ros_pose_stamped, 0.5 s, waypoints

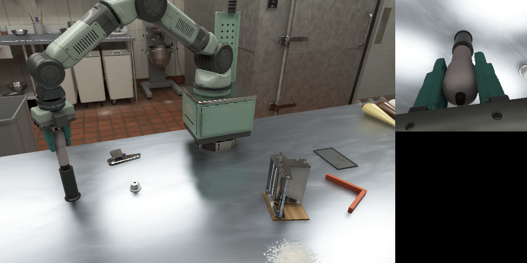R 194 -600 198, -12 -7 -99, -48 87 0, 35. Camera 975 -466 579, -84 32 -44, 35 94 1
pose: {position: {x: 0.1943, y: -0.5996, z: 0.1977}, orientation: {x: 0.250, y: -0.966, z: 0.017, w: 0.066}}
gripper: {position: 0.0346}

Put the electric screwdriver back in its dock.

pose: {position: {x: 0.1951, y: -0.5990, z: 0.1945}, orientation: {x: 0.250, y: -0.966, z: 0.017, w: 0.065}}
gripper: {position: 0.0000}
